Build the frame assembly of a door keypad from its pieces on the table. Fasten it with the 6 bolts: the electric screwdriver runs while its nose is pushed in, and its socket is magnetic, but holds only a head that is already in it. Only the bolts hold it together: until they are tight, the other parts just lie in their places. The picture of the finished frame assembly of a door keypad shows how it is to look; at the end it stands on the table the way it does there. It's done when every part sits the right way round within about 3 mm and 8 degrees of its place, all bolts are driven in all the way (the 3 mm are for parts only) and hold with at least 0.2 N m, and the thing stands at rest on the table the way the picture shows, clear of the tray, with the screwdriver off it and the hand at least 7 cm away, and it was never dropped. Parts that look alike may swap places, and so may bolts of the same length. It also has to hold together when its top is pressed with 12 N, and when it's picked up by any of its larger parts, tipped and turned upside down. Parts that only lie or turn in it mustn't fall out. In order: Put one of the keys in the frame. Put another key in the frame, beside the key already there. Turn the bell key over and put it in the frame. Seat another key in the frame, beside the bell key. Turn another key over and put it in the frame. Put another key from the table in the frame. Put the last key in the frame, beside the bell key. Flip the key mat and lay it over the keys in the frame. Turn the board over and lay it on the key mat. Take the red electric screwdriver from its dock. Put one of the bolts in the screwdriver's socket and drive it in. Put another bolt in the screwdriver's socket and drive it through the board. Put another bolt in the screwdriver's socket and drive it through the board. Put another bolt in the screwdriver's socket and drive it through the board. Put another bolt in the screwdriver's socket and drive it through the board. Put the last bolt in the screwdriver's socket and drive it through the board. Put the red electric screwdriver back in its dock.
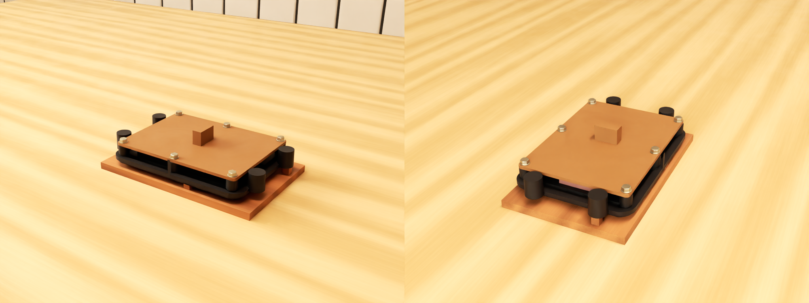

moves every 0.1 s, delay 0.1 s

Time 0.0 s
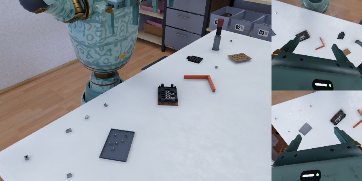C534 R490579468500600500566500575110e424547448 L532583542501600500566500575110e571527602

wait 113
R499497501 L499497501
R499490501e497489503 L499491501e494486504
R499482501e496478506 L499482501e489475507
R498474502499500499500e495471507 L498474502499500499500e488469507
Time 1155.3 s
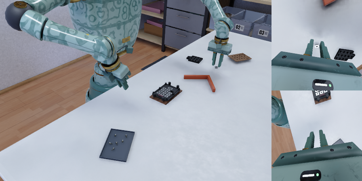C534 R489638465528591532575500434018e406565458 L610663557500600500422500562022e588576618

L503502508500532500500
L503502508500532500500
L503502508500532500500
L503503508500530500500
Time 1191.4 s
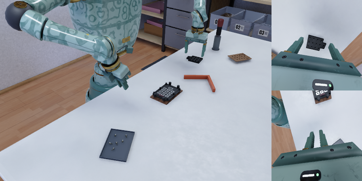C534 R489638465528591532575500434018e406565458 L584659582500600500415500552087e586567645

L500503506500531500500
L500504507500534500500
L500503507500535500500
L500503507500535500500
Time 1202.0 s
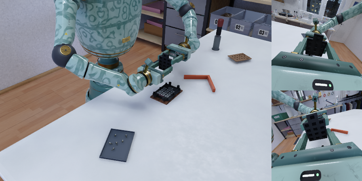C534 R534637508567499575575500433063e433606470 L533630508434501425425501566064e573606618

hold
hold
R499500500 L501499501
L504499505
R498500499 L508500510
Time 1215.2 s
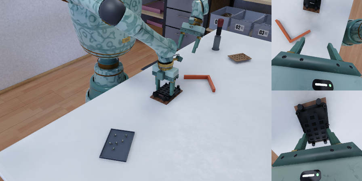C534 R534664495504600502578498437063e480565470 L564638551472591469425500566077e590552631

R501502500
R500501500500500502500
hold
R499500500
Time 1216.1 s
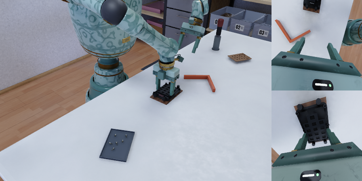C534 R534664495501600501578500437063e482565471 L565638551472591469425500566077e590552630

hold
hold
Re490517495
hold
hold
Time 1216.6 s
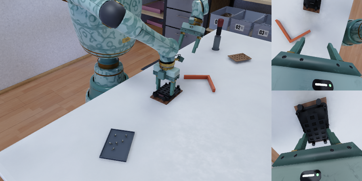C534 R534664495501600501578500437063e480567471 L565638551472591468425500566077e590552630

hold
R500500500499500500500
hold
hold
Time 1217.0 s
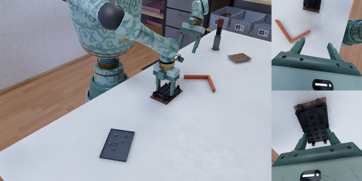C534 R534664495501600501578500437063e479569470 L565638551472591469425500566077e590552630

hold
hold
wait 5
R499499500499500500500
hold
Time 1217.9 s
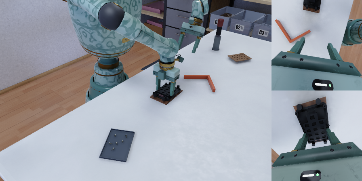C534 R534665495501600500578499437063e479569470 L565638551472591469425500566077e590552630

R499499500499500501500
R499500500
hold
R499501499
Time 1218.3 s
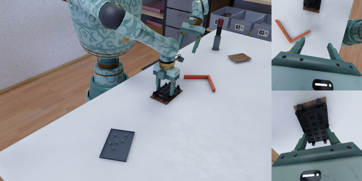C534 R534664495500600499578499437063e480568471 L565638551472591469425500566077e590552630

R500501499
hold
R501500500
hold
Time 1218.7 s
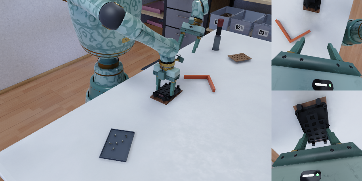C534 R534665495500600499578499437063e480569471 L565638551472591469425500566077e590552630

R500500501
hold
R499499501
R498499501
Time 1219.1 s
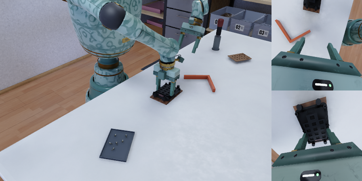C534 R534665495500600499578499437063e480569471 L565638551472591469425500566077e590552630

R498499500
R499500499
R499500498500500500500
R500500499
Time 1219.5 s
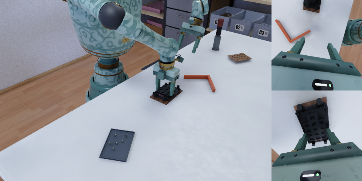C534 R534665495500600499578499437063e480569471 L565638551472591469425500566077e590552630

R500500500
R500501501
hold
hold
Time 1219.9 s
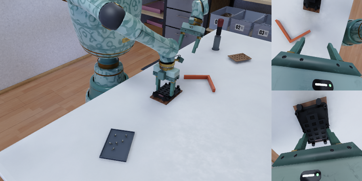C534 R534665495500600499578499437063e480569471 L565638551472591469425500566077e590552630

hold
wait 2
Re496506498
hold
R500501500
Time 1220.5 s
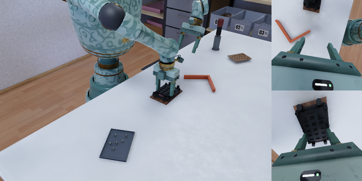C534 R534665495500600499578499437063e480570471 L565638551472591469425500566077e590552630

R500502500
R500502500
R500502500
hold
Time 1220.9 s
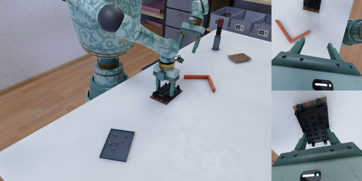C534 R534665495501600499578499437063e479571471 L564638551472591469425500566077e590552630

hold
hold
hold
hold
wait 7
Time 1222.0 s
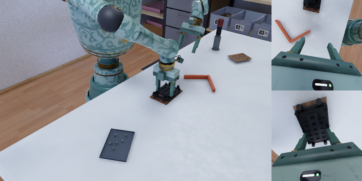C534 R534666495501600500578499437063e479571470 L564638551472591469425500566077e590552630

hold
hold
hold
hold
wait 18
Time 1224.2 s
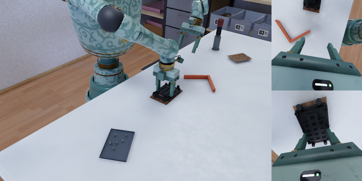C534 R534666495501600500578499437063e479571470 L564638551472591469425500566077e590552630

hold
hold
hold
hold
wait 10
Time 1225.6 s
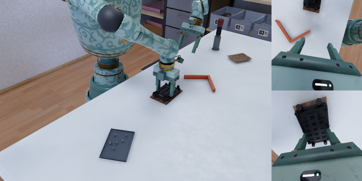C534 R534666495501600500578499437063e479571470 L564638551472591469425500566077e590552630

hold
hold
hold
R499501500
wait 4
R499501500499500500514
R499501500499500500508
